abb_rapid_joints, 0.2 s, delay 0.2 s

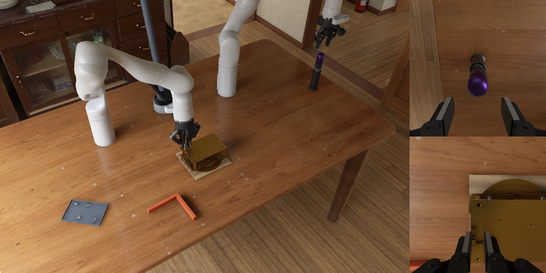R joints -8 46 -69 111 51 59 96, 384 -95 124, 1 3 -100, -1 100 3, 14. L joints -63 22 -1 89 1 70 62, 269 730 257, 0 0 -100, 0 -100 0, 55. Camera 1343 -610 1194, -61 39 -69, 53 85 0
T_ROB_R: MoveAbsJ [-7.7,46.4,-69.1,110.7,51.0,59.4,96.4], vmax, fine, tool0;
T_ROB_R: g_MoveTo 14.2;
T_ROB_L: MoveAbsJ [-63.2,22.1,-1.1,88.5,0.6,69.6,62.0], vmax, fine, tool0;
T_ROB_L: g_MoveTo 55.4;

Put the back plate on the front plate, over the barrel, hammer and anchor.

T_ROB_R: MoveAbsJ [1.1,48.2,-66.6,103.5,50.0,63.5,94.8], vmax, fine, tool0;
